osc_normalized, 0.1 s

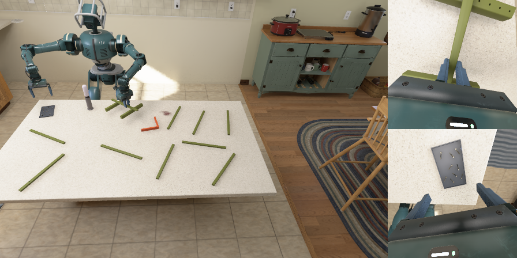R 500 -344 132, 1 0 -100, 26 -97 0, 110. L 582 293 97, -8 -1 -100, -75 66 5, 17. Base. Camera 2133 647 1150, -76 9 -64, 7 100 5

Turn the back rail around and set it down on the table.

[0.000, 0.000, 0.000, 0.000, 0.000, 0.000, -1.00, -0.024, 0.016, -0.001, -0.013, 0.013, -0.156, 1.00, 0.000, 0.000, 0.000]
